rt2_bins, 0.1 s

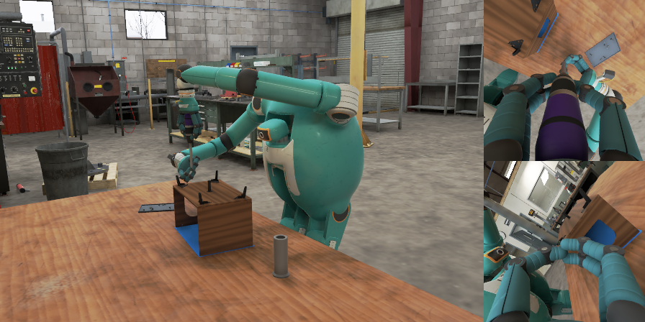R 397 -195 942, 17 99 0, 59 -10 -80, 0, tips 0 -4 128, 12 3 129, -12 4 130. L 399 -201 1081, -2 -1 -100, 42 -91 0, 21, tips 0 19 144, 12 -20 146, -12 -18 146. Base. Camera 1099 1338 1319, -51 -84 -20, -85 52 -3

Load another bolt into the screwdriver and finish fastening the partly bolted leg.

0 128 128 128 128 128 128 255 128 128 128 128 128 128 128 128 128 128 128 128 128 128 143 243 128 128 128 128 128 128 128 128 128 128 128 128
